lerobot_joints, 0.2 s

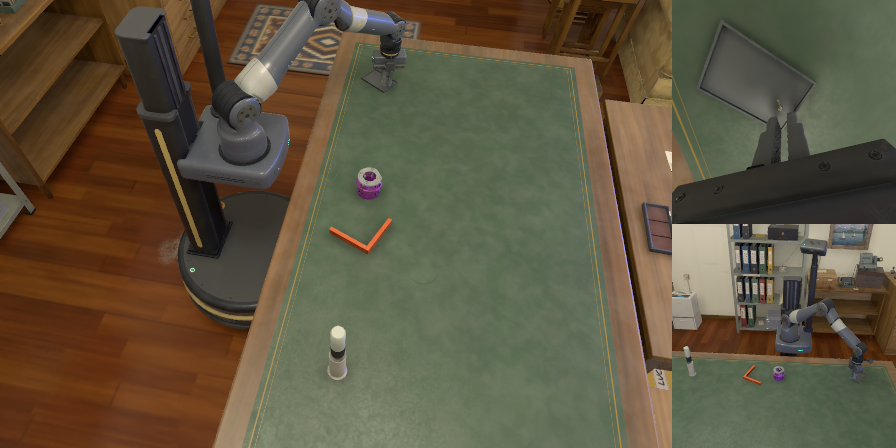R joints -48 60 56 0 64 123, 456 435 32, 0 0 -100, 97 24 0, 11. Torso joints 430. Base. Camera 552 -1080 1205, -11 58 -80, 98 19 0
{"j1.pos": -47.5, "j2.pos": 60.0, "j3.pos": 56.5, "j4.pos": -0.2, "j5.pos": 63.7, "j6.pos": 123.3, "grip.pos": 10, "t1.pos": 430.0, "forward.pos": 0.0, "left.pos": 0.0, "turn_left.pos": 0.0}

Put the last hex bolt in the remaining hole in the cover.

{"j1.pos": -47.6, "j2.pos": 60.6, "j3.pos": 57.0, "j4.pos": -0.1, "j5.pos": 62.3, "j6.pos": 123.5, "grip.pos": 9, "t1.pos": 430.0, "forward.pos": 0.0, "left.pos": 0.0, "turn_left.pos": 0.0}
